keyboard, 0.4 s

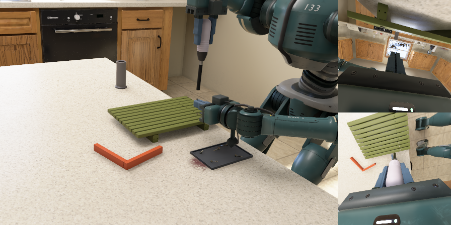R 113 205 1021, 0 100 0, 84 0 55, 33. L 117 391 995, -54 12 83, -84 0 -55, 2. Base. Camera 490, 3 39 92, 100 -7 0

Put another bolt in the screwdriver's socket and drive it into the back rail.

R> a3 f9 s10 x33 L> a2 r3 w2 i1 x2
